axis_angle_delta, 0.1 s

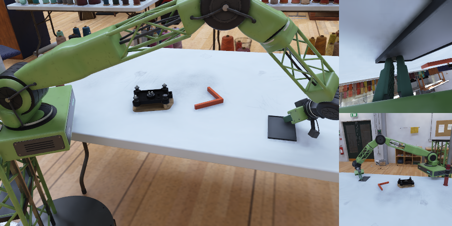R 973 -112 8, -17 71 -68, -97 -23 0, 8. Base. Camera 382 -969 653, 14 84 -52, 98 -21 -7

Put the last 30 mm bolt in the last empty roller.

position: -0.1 0.1 0.8; rotation: -0.72 0.64 -0.28 0.1; gripper: 0.0
base: 0.0 0.0 0.0
